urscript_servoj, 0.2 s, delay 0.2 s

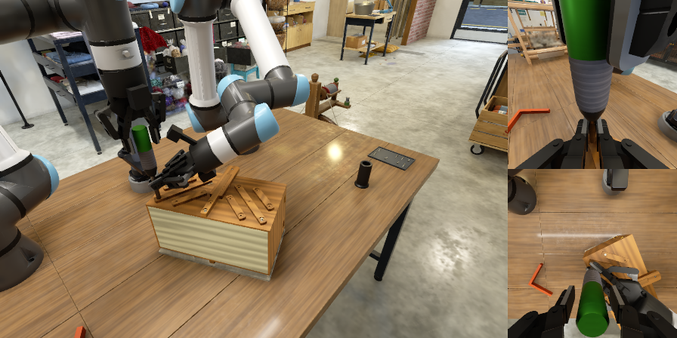R joints 33 -14 103 89 89 32, 316 -95 339, -1 1 -100, 0 100 1, 50. L joints 25 9 115 103 28 68, 323 -83 227, -52 -74 -43, -82 57 1, 9. Camera 854 -306 619, -58 58 -57, 72 70 -3
servoj([0.5684, -0.2364, 1.7974, 1.5552, 1.5591, 0.5664]) # right
rq_move(106) # right
servoj([0.4313, 0.1585, 1.9997, 1.8046, 0.4869, 1.1785]) # left
rq_move(227) # left

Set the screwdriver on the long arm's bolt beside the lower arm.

servoj([0.5684, -0.2350, 1.7432, 1.5023, 1.5591, 0.5664]) # right
servoj([0.4311, 0.1582, 1.9979, 1.8012, 0.4882, 1.1769]) # left
rq_move(254) # left
